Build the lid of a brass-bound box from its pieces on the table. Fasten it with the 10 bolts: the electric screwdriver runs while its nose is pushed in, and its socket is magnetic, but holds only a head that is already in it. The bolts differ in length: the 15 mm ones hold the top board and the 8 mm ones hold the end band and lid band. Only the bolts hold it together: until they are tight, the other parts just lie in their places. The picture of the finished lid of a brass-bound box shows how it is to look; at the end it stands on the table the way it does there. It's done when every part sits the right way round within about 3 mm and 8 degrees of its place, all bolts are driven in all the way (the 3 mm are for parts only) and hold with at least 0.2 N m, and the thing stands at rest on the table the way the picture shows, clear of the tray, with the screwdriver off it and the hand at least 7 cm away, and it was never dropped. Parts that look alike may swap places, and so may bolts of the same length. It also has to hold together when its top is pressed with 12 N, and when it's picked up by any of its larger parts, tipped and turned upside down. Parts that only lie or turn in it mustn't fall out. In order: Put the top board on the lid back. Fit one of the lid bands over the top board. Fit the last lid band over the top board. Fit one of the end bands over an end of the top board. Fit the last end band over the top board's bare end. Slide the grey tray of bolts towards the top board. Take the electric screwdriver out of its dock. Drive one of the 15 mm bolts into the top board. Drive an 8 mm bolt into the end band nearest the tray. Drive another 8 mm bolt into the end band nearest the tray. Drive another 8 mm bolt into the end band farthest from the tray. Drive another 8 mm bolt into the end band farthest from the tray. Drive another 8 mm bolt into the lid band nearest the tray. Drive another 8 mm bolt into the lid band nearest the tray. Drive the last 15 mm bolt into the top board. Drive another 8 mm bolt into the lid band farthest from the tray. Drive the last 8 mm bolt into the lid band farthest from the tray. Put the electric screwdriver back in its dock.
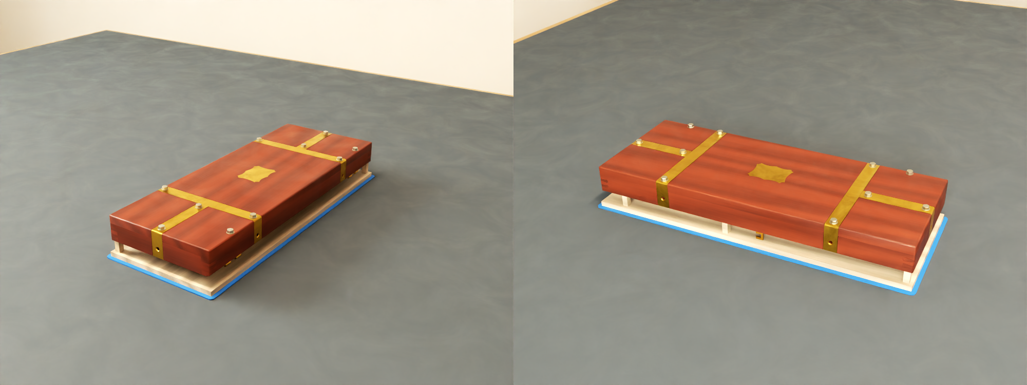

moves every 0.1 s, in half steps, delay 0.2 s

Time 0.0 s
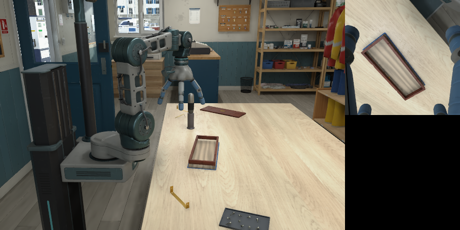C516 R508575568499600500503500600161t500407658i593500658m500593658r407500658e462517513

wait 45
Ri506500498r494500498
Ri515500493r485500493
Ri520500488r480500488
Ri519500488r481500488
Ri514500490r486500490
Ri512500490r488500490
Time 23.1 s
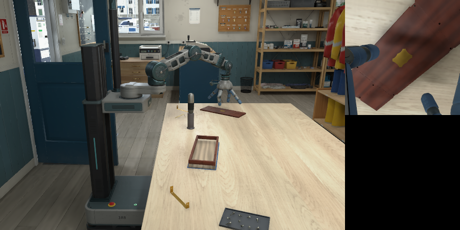C516 R590628764500600500562500578098t500441657i624500639m500558657r376500639e529539732

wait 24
R500502500
R496514498
R492528497
R490538495
R492540497
R493534498
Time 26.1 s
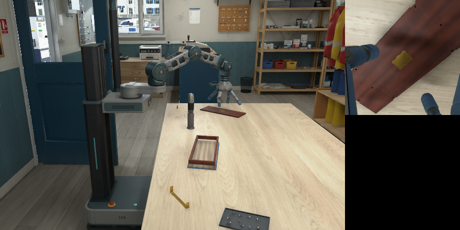C516 R588632764500600500562500578098t500441657i624500639m500558657r376500639e530540732

R496528498
R499522499
R500516500
R500510500
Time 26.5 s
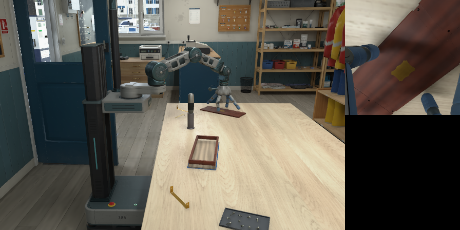C516 R587639763499600500562500578098t500441657i624500639m500558657r376500639e530543733

R500508500
hold
hold
Rm500501500
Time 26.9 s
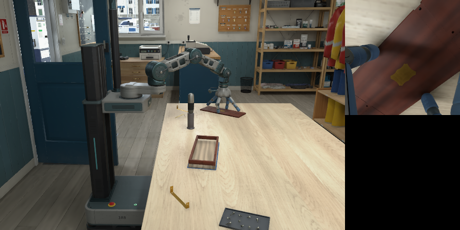C516 R587641763500600501562500578098t500441657i624500639m500558657r376500639e531544733

hold
hold
Rm500502501
Rt500499501
hold
hold
hold
Rm500502500
hold
hold
Rt500501500
hold
hold
Rt500500499
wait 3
Rt500501500
Rm500501499
R500506500
Rt500508500m500494500
R500506500t500512500m500488500
Rt500512501m500488501
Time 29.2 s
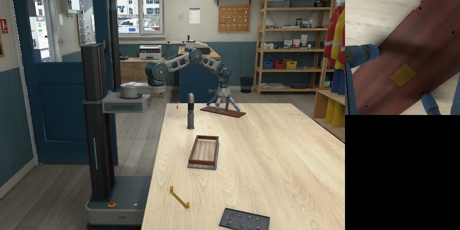C516 R587642763500600501562500578099t500441657i624500639m500559657r376500639e531544733

Rt500502500m500488500
R500508500t500513498i499500501m500480497r501500501
Rt500525493i496500504m500462489r504500504
Rt500535489i493500506m500450481r507500506
Ri493500506r507500506
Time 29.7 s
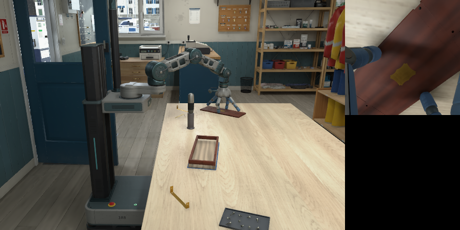C516 R587641763500600501562500578092t500445657i623500639m500555658r377500639e531544733

Ri493500505r507500505
Ri493500505r507500505
Ri493500505r507500505
Ri493500505r507500505
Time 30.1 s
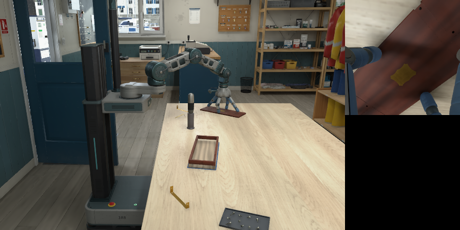C516 R587641763500600501562499578091t500446657i615500646m500556658r385500646e530544733

Ri493500505r507500505
Ri495500503r505500503
Ri499500501r501500501
Ri501500499r499500499
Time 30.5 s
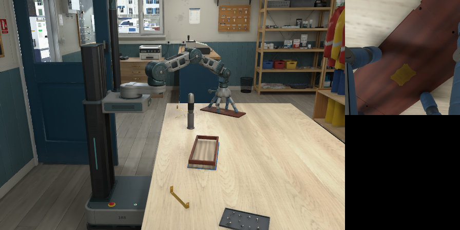C516 R587641763500600501562499578091t500446657i606500652m500556658r394500652e530544733

Ri501500499r499500499
Ri502500498r498500498
Ri501500499r499500499
Ri497500502r503500502
Ri494500503r506500503
R500504500i496500502r504500502
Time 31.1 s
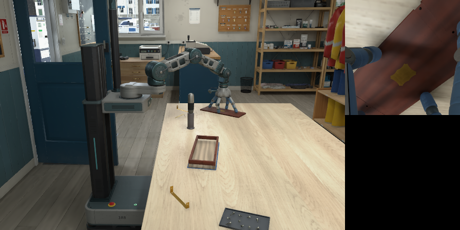C516 R587641763500600501562499578091t500446657i607500651m500556658r393500651e530544733

R500496500
R500486500i497500501r503500501
R501474501i496500502r504500502
R501460501i496500502r504500502
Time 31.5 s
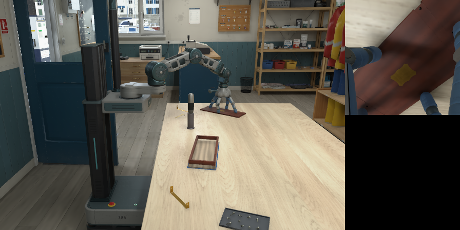C516 R587641763500600501562500578091t500446657i602500654m500556658r398500654e530543733

R501450501i497500501r503500501e493480490
R500444500
R499440499
R497430500
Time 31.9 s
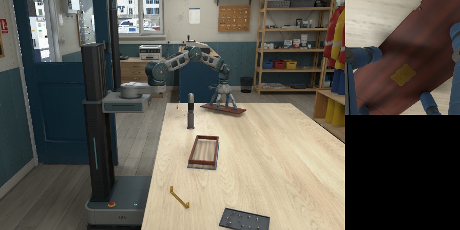C516 R588632764500600500562500578091t500446657i598500656m500556658r402500656e529539731

R499412501
R499402499
R499400499e485470495
R499398499
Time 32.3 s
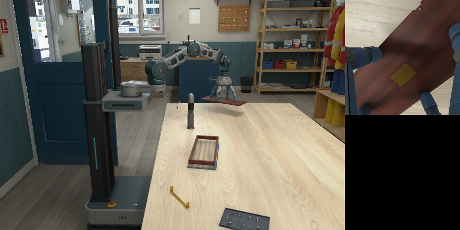C516 R587616763500600501562500578091t500446657i597500656m500556658r403500656e526530730

R499396499
R497400494
R495408491
R490430471500506500500
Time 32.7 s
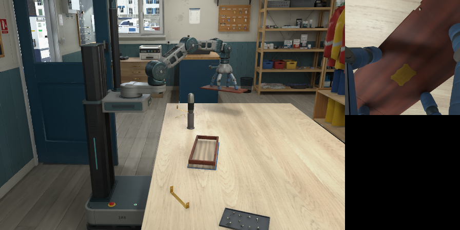C516 R587594763500600501562499578091t500446657i597500656m500556658r403500656e523524729

R482458446500510500500
R475482420501514501500
R471494410501516501500
R467498405500518500500
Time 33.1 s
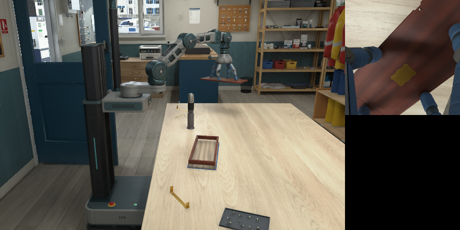C516 R584582755500600501566499575091t500446657i597500656m500556658r403500656e518517721

R464496402499518501500
R465496401499518501500
R465498404501518501500
R465498407501518501500
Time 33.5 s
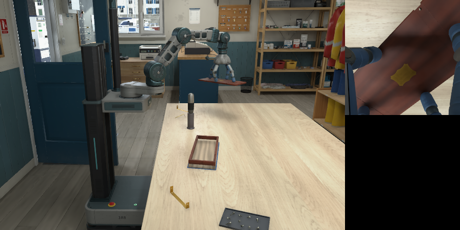C516 R577582734500600501575499566091t500446657i597500656m500556658r403500656e509509707

R467496405499518501500
R468496404499518501500e462488445
R468498404500518500500
R464500405501518501500
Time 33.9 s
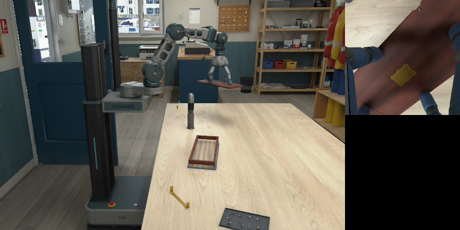C516 R570581714500600501584499555091t500446657i597500656m500556658r403500656e500505694

R462502409500518503500
R462502409499516501500
R462500407500516500500
R464498405500518500500
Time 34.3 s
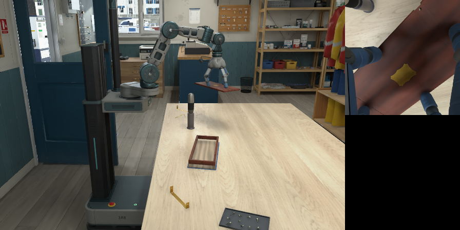C516 R563582695500600501590500544091t500446657i597500656m500556658r403500656e492502684

R468498404499518501500
R468498404499518501500
R467498405500518500500
R464498405500518500500
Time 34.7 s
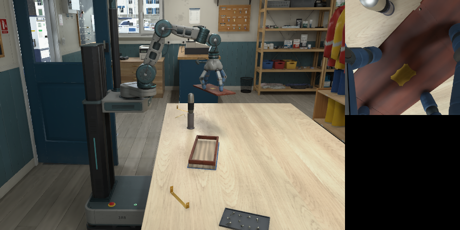C516 R556582674500600501595500532091t500446657i597500656m500556658r403500656e485501676

R464498405500518500500
R464498405500518500500
R461496405499518501500
R464496405499518501500e483506461
